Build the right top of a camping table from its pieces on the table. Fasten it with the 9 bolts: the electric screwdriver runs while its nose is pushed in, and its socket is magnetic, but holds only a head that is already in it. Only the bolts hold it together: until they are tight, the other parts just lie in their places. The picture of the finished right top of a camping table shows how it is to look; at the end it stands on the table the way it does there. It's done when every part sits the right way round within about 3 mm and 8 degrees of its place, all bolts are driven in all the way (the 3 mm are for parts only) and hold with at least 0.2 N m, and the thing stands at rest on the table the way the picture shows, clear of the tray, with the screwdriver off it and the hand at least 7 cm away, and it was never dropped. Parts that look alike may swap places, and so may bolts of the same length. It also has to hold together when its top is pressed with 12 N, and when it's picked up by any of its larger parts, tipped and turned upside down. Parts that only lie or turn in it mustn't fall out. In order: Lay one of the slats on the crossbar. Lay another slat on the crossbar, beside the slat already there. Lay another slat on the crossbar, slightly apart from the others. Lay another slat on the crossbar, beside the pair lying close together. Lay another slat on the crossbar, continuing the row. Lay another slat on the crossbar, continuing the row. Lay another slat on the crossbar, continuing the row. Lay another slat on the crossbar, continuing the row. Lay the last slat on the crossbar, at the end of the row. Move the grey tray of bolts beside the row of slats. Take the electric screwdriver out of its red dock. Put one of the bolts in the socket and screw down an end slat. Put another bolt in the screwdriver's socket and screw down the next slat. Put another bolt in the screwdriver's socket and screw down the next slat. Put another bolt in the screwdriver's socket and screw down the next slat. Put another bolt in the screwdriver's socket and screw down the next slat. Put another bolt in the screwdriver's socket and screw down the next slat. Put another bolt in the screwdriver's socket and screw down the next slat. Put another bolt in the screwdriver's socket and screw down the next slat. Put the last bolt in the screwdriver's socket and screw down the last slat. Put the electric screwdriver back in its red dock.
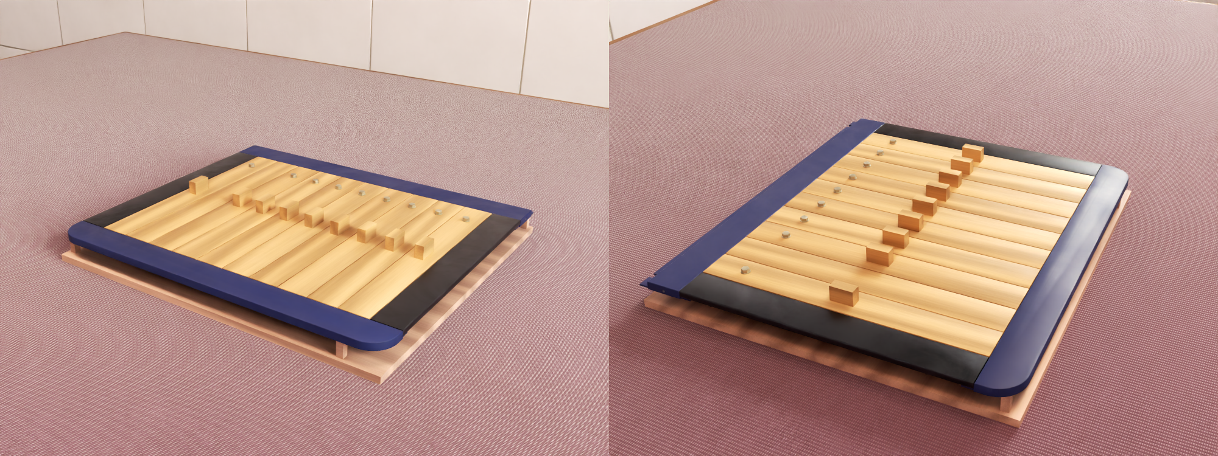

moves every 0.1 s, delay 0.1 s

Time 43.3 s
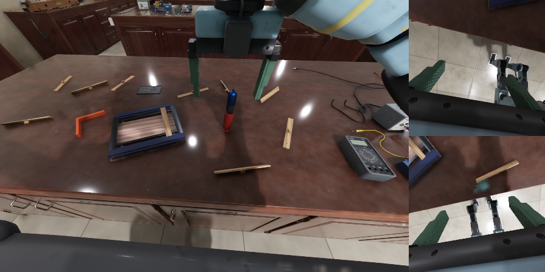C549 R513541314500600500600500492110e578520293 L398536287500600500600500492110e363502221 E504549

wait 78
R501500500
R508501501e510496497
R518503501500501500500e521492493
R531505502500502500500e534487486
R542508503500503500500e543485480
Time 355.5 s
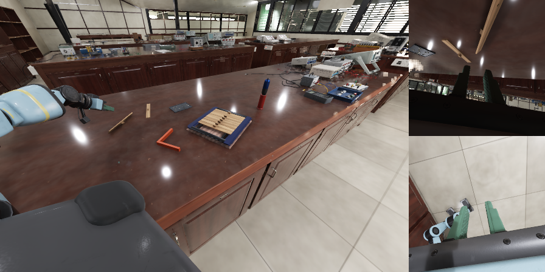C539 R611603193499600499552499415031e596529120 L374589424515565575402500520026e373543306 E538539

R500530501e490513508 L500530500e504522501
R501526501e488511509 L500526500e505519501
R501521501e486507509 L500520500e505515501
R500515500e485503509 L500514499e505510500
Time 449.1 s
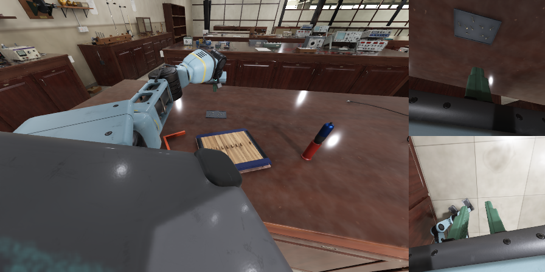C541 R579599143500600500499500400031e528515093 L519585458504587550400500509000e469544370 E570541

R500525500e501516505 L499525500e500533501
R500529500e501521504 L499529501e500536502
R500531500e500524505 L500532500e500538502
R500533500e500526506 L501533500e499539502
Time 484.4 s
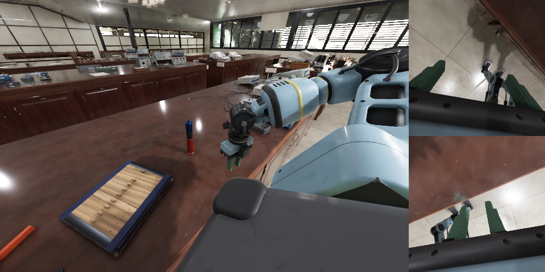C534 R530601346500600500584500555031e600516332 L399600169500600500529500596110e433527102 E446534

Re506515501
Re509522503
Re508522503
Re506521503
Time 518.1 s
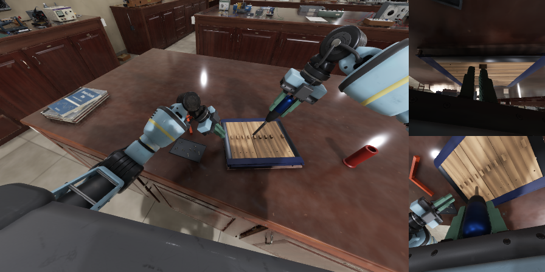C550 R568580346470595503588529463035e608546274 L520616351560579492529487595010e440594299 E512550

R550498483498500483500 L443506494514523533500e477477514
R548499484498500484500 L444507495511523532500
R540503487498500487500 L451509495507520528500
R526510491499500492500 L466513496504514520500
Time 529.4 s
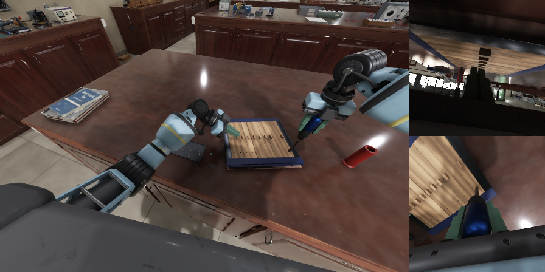C550 R594591335500600499593500463035e620547264 L540616352581558490512500599002e449596297 E512550

hold
R500505500
hold
hold
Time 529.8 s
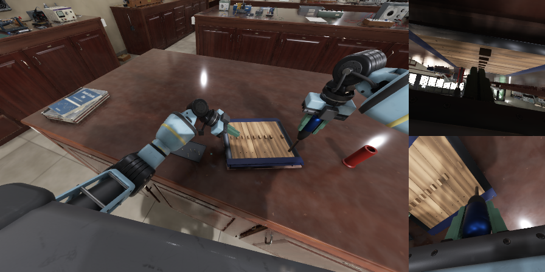C550 R594592335500600499593500463035e620547264 L540616352581558490512500599002e449595297 E512550

hold
hold
hold
hold
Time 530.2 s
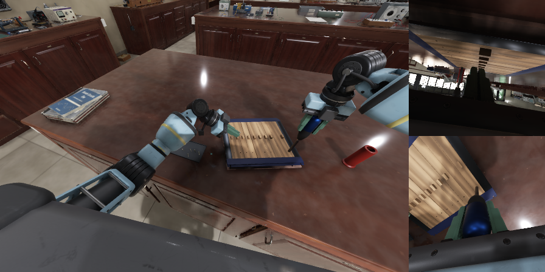C550 R594592335500600499593500463035e620547264 L540616352581558490512500599002e449595297 E512550

hold
hold
hold
hold
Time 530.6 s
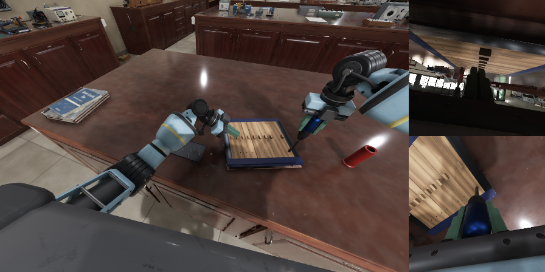C550 R594592335500600499593500463035e620547264 L540616352581558490512500599002e449595297 E512550

hold
hold
hold
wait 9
R500502501
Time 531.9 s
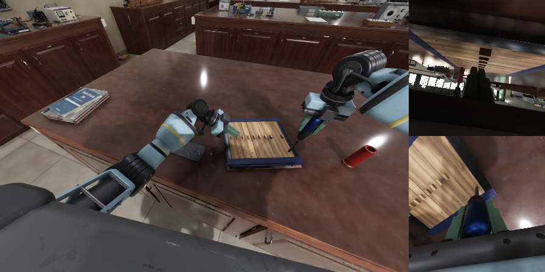C550 R594592335500600499593500463035e620547264 L540616352581558490512500599002e449595297 E512550

R501501501
R501499500500498500500
R500499500501497500500
R500498500501497500500
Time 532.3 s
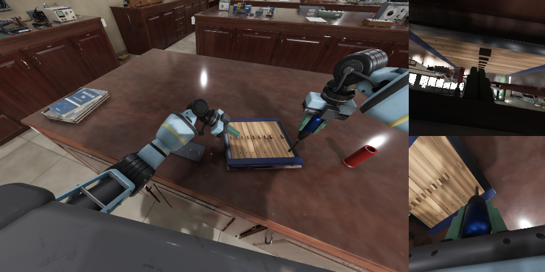C550 R594591335500600499593500464035e620547264 L540616352581558490512500599002e449595297 E512550

R500496501500498500500
R500495501500498500500
R500495500 L500500500
R500497499
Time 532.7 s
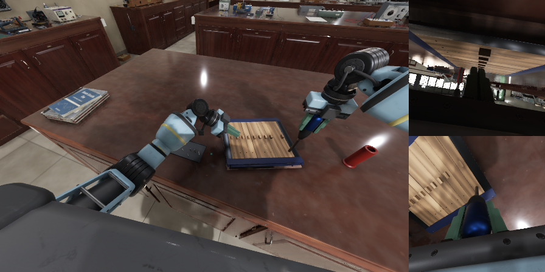C550 R594590335500600499595500467035e620547264 L540616352581558490512500599002e449595297 E512550

R500498500
hold
hold
hold
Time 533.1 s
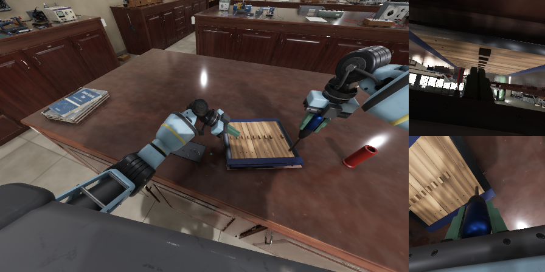C550 R594590335500600499595500468035e620546264 L540616352581558490512500599002e449595297 E512550

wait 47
R500497500500501500500
R499493500500502500500
R493487502500503502500
R483482507500503506500
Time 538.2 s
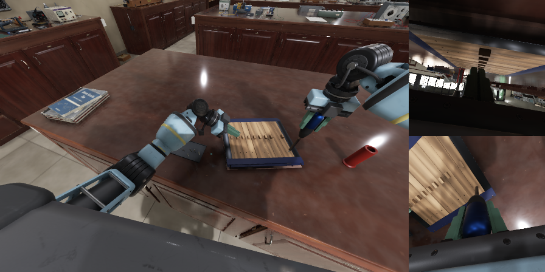C550 R593588335499600499594500466035e620546264 L540616352581558490512500599002e449595297 E512550

R473481512501503510500
R464483516502501513500
R458485519502500514500
R456487520502500515500
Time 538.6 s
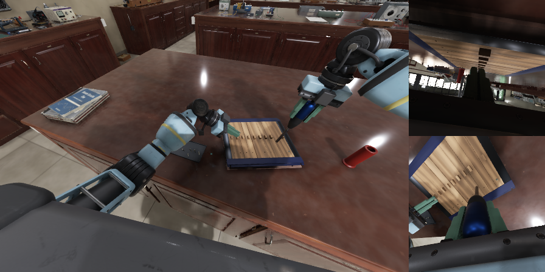C550 R580580341483599501592516463035e615544269 L540616352581558490512500599002e449595297 E512550

R458488519502500515500
R461490517502500514500
R467495514502500511500
R475504509501501508500
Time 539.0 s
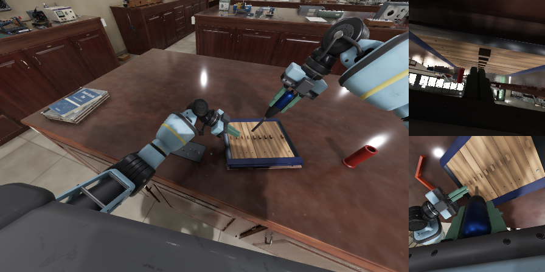C550 R563576349463593504586536464035e606545276 L540616352581558490512500599002e449595297 E512550

R485508505
R493508502500500502500
R498504501
hold
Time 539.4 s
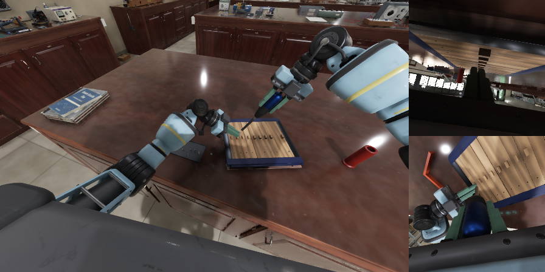C550 R557579351458591504584541463035e603548278 L540616352581558490512500599002e449595297 E512550

hold
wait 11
R499500499
R498501497e504498498
R498502496
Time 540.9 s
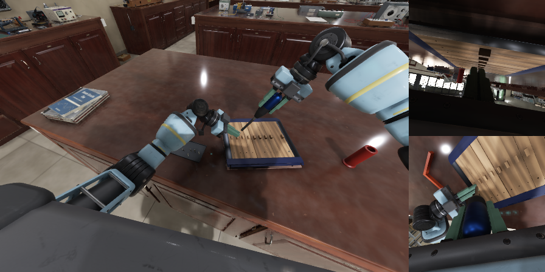C550 R557580351458591504584541463035e603548278 L540616352581558490512500599002e449595297 E512550

R498502497
R498502498
R498502499
R499502500
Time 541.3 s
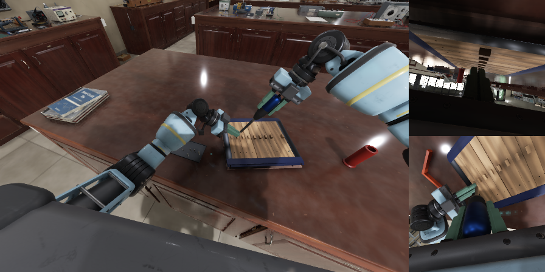C550 R556581350458591504584541463035e604548277 L540615352581558490512500599002e449595297 E512550

R498502500
R498504500 L500499500
R497505500
R497506500
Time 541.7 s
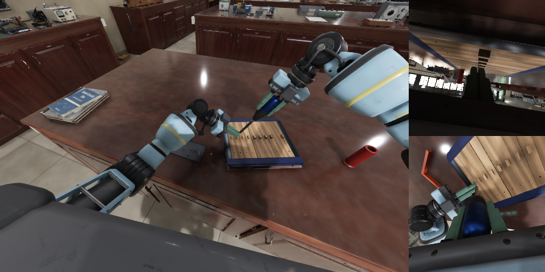C550 R555582350458591505584541463035e604549277 L539616352581558490512500599002e449595297 E512550

R496506500
R496506500
R497506500
hold
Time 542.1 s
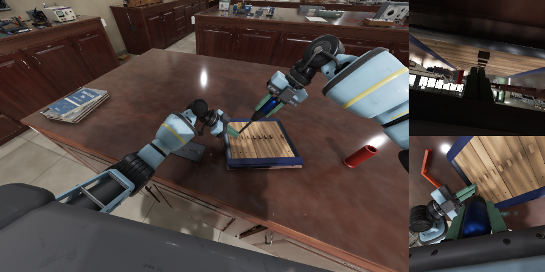C550 R554583350457590505584541464035e604550277 L539616352580559490512500599002e449595297 E512550

L502495499500500498500
hold
R500502500 L502496500
R501500500
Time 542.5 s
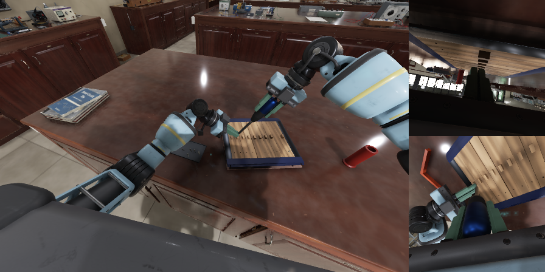C550 R554583350458590504584541464035e604550277 L539616352581558490512500599002e448596297 E512550

R501498500
R501498499
R501499499
hold
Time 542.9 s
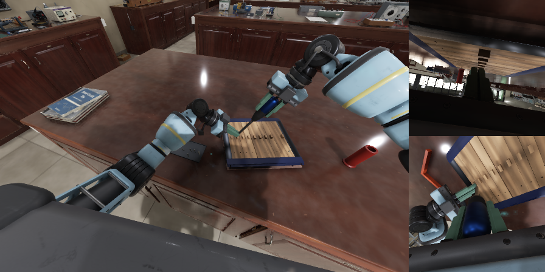C550 R555583350458590504584541464035e604549277 L540616352581558490512500599002e449595297 E512550

R500500500
hold
hold
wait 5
L500500500500500500514
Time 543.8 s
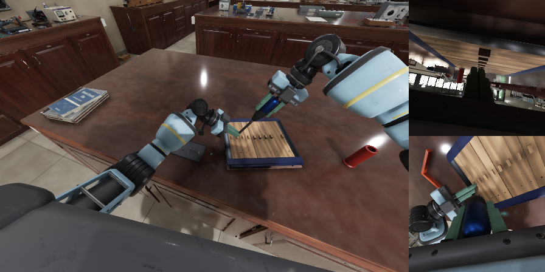C550 R555582350457590505584541464035e604549277 L540615352581558490512500599002e449595297 E512550

L500500500500500500513
hold
hold
hold
